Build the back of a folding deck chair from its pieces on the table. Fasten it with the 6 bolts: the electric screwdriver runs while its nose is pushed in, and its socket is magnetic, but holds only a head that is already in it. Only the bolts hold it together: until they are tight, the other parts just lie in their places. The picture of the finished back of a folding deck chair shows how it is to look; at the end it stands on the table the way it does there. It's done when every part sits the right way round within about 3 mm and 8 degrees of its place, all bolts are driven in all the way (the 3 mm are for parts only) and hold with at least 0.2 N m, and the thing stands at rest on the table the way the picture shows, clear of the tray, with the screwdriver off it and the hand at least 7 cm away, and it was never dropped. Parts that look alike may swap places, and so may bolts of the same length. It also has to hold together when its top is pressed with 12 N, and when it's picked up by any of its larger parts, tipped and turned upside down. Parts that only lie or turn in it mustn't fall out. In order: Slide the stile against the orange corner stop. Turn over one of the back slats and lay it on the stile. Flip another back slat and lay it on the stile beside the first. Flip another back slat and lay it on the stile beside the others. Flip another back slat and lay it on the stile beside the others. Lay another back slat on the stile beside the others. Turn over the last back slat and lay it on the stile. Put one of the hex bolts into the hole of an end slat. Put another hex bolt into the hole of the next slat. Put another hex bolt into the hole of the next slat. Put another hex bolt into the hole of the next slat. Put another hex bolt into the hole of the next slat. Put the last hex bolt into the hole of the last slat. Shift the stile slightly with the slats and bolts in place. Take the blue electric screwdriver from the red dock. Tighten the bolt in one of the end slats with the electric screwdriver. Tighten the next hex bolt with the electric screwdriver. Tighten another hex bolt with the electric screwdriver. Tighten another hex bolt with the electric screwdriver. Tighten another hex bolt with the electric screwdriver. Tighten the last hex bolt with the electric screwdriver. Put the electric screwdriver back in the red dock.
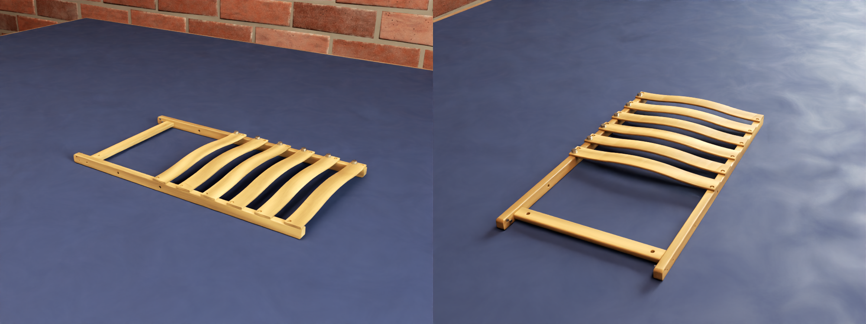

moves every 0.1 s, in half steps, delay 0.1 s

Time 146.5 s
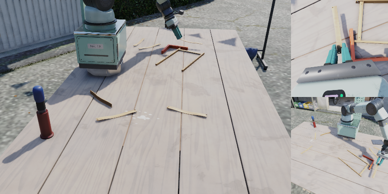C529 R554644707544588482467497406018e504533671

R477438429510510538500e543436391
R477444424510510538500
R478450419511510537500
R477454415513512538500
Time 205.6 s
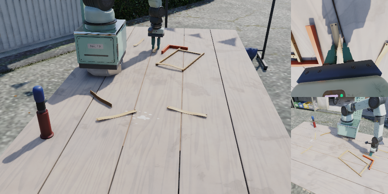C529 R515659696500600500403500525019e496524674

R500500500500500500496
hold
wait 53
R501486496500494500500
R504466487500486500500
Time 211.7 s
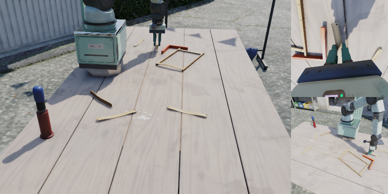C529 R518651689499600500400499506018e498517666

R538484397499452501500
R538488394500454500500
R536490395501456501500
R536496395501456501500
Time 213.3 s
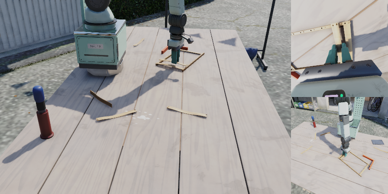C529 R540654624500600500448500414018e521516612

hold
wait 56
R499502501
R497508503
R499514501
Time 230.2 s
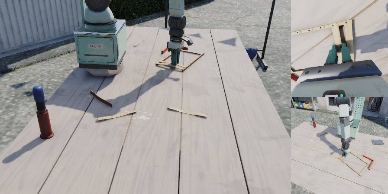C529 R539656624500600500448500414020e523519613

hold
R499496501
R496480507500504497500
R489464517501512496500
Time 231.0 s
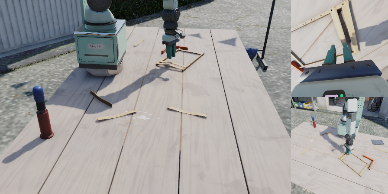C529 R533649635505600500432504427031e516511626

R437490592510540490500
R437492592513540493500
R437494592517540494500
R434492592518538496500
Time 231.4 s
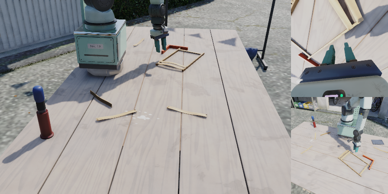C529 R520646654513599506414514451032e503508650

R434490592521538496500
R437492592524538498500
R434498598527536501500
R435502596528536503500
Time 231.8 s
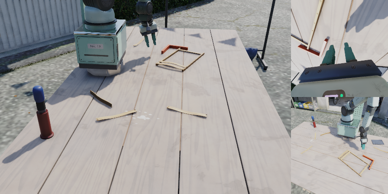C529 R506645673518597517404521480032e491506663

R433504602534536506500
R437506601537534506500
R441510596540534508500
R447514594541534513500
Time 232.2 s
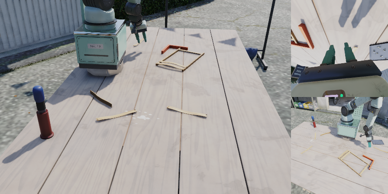C529 R493646694522591535402519510032e485510671

R457522584540530514500
R468530569535524513500
R480534545527516510500
R492530525518510507500
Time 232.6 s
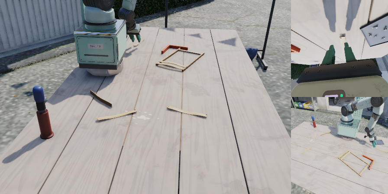C529 R484651710523582553406505533032e489522677

R496518510510504504500
R500506503
hold
hold
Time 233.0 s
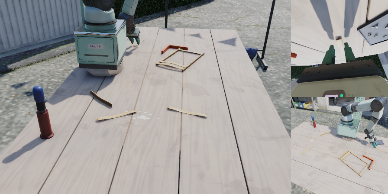C529 R483654712523579557407500537032e493529679

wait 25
R500502500
R497514500
R497524500
R497520500
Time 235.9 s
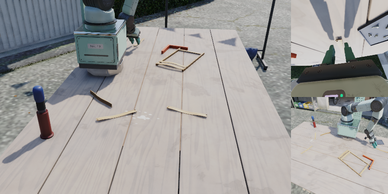C529 R483655712522579557407500536032e493530679

hold
hold
R501500501500500500495
hold
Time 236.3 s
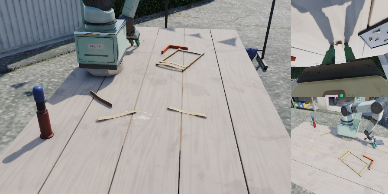C529 R483658712522579557407500536032e493533680

hold
R501500499500500500495
hold
R499500499500500500495
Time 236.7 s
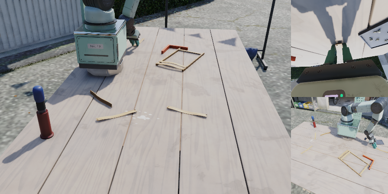C529 R483658712522579557407500536022e493533680

hold
R500500500500500500495
hold
hold
hold
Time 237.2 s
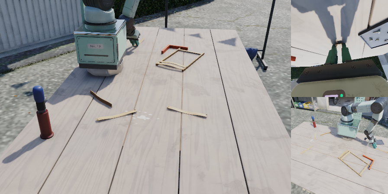C529 R483658712522579557407500536018e493533680

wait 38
R500498500
R501480496496496499500
R504460490490494501500
R513448482482490504500
R518444473475488506500
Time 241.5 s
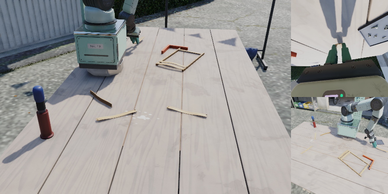C529 R484652711520582554406501534018e492527678

R524446467469488506500
R522450466468488507500
R522452466468490507500
R524450465466490506500
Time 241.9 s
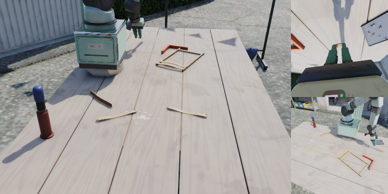C529 R488641704512592537403503524018e487509668

R521452465463490506500
R520450463463490506500
R518450465463492506500
R520452466462492504500
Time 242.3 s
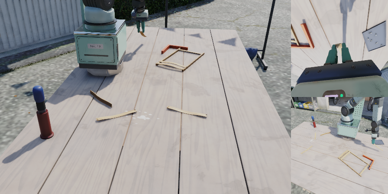C529 R493631697506599513401504517018e475497664

R521456467460490503500
R522462466459490502500
R521466465459492499500
R520468463459492499500
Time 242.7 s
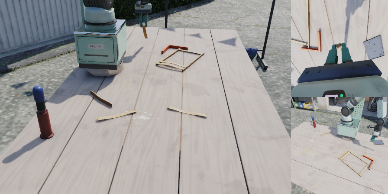C529 R497622689504599486401506509018e465495665

R517472466459492499500
R518476467460492500500
R518480467459492499500
R518484467459492499500e487534538
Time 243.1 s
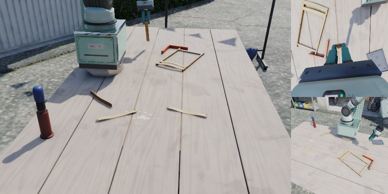C529 R501616682506591459400507501018e462498670

R518488467460492497500
R518490467460492497500
R517494466460492497500
R514498469460492497500
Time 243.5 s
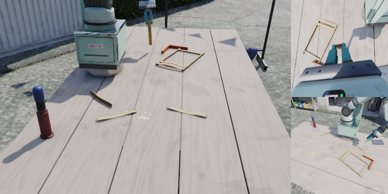C529 R505613675511575435401508493018e460505678

R515502470460492497500
R517506472460492497500
R515512473462492499500
R513518476460490497500
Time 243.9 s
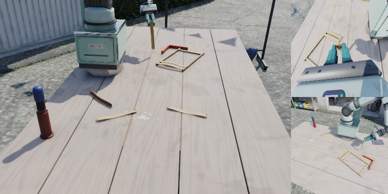C529 R508614669516554417401507485018e460516686

R508528489460490500500
R504538507463490503500e495598542
R497546542476494504500
R489544576
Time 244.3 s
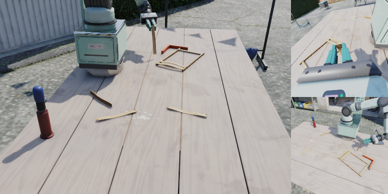C529 R509620669522530407403501478018e460533695

R486534585513500504500
R486524579531500508500
R488520572540500508500
R483522571541500510500
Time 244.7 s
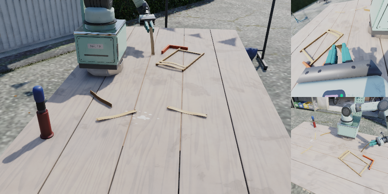C529 R507627686521541411403500477018e460542697

R480526568541500510500
R483528565540500508500e500474492
R483532565541500510500
R485534564541500510500
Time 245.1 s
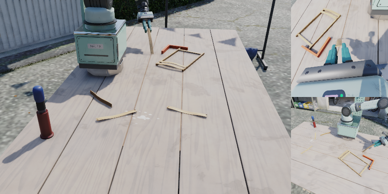C529 R503633700517566427403500477018e461536695

R488536558540500508500
R485538555540500508500
R486538551541500510500
R487540547541500510500
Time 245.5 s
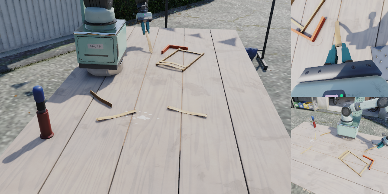C529 R500640712513584448403500477018e463533693

R489542545541500510500
R492542542540500508500
R494546537538500510500
R493546530538500510500
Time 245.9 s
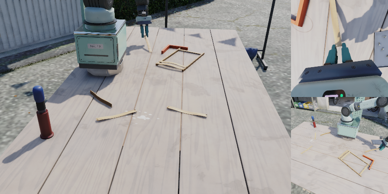C529 R498649721506596474403500477018e468530691

R494540523533500507500
R496532516525500506500
R497528508518500504500
R499520504514500503500
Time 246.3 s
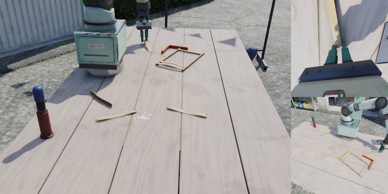C529 R497657725501600495403500477018e476530688

R499512501
hold
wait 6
R500500500500500500516
R501500501
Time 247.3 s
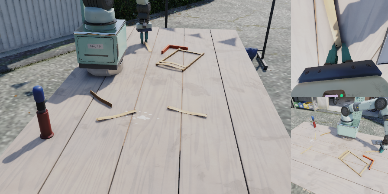C529 R496659726500600500403500477018e479531688

R501502501
hold
hold
hold
R503498492
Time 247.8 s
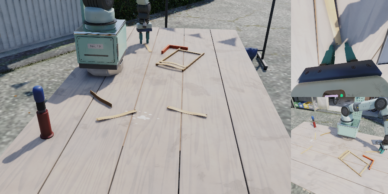C529 R497660726500600500403500477034e479531688

R507494467
R512494445
R515496431
R517498426
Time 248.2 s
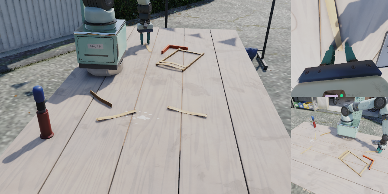C529 R498659718500600500403500477034e481528685

R517500424
R514500429
R508504443
R505504460
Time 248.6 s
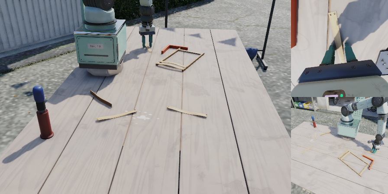C529 R502659703500600500403500477034e487524680

hold
R501500496
R500500500500500500496
hold
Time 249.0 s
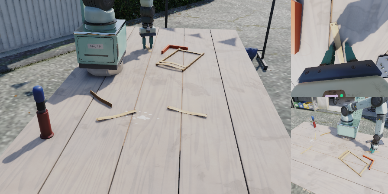C529 R502659700500600500403500477034e489523678

R500500500500500500496
R500500500500500500496
R500500500500500500496
R500500500500500500496
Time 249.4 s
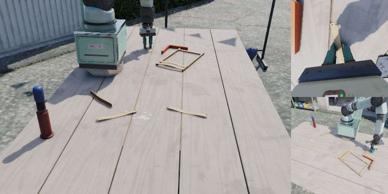C529 R502659700500600500403500477024e489523678

R500500500500500500496
R500500500500500500496
R500502500499500501496
R500502500499500501496
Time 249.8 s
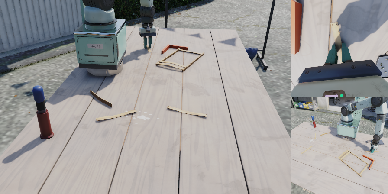C529 R502659700500600500403500477018e489523678

R500502500500500500500
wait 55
R501494499500498500500
R506474491500494503500
R513456476499486504500
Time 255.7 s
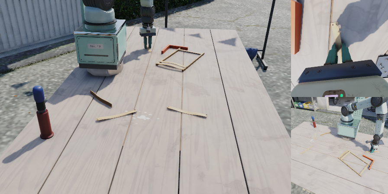C529 R502659699500600500403500476018e489523678

R529452448497478506500
R542458423499472507500
R551470406499470507500e556470421
R556480404499472507500
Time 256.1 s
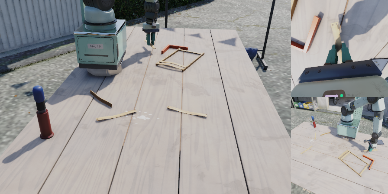C529 R508650690497600499407496463018e496514666

R562484404500472506500
R565488406500474503500
R560498408501474501500
R558504405501474501500
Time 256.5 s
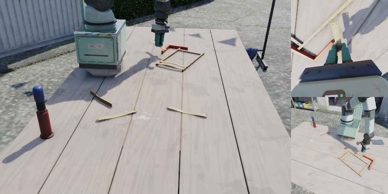C529 R520646670493600498417493445018e507511649

R558504405500474500500
R559502406501472499500
R560504408503472497500
R558510411503472494500
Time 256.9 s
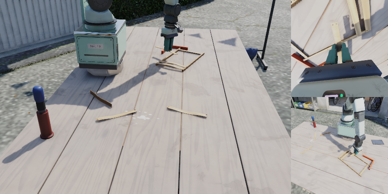C529 R532647650493600497429493429018e515512631

R548518423504472493500
R535524439504474493500
R520530463501482493500
R508530483500490494500
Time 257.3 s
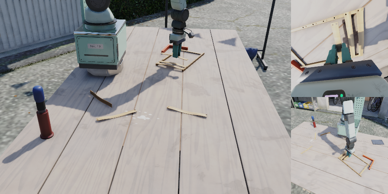C529 R543650634497600499445498417018e520515617

R503516497
R501504499
hold
hold
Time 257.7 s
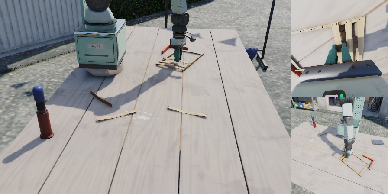C529 R544654632500600499449499414018e522518618

R500500500
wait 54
R499502499
R497504497
R499508499
R500510500
R500508500
